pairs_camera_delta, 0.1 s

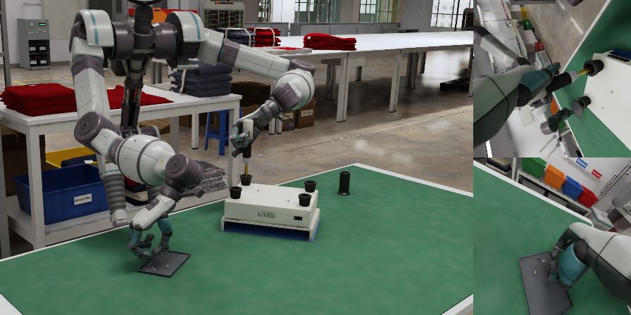R -233 272 1593, 1 98 20, -87 10 -49, 0, tips 24 45 133, 27 73 135, 9 55 93. L 19 -32 1912, -21 67 -71, 93 -9 -36, 0, tips 84 -118 98, 31 -51 99, 7 -52 90. Base. Camera 715, 3 -97 -26

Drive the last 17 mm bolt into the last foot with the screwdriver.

R: position x=+0 y=+0 z=+0 grip=+1 thumb thumb_x=+0 thumb_y=+0 thumb_z=+0 index index_x=+0 index_y=+0 index_z=+0 middle middle_x=+0 middle_y=-1 middle_z=+0 | L: position x=-1 y=+3 z=+0 rotation rx=-1.1 ry=-0.1 rz=+0.5 thumb thumb_x=-1 thumb_y=+0 thumb_z=+1 index index_x=+1 index_y=+0 index_z=-6 middle middle_x=+1 middle_y=-1 middle_z=-6 | base forward=+0 left=+0 turn_left=+0.0
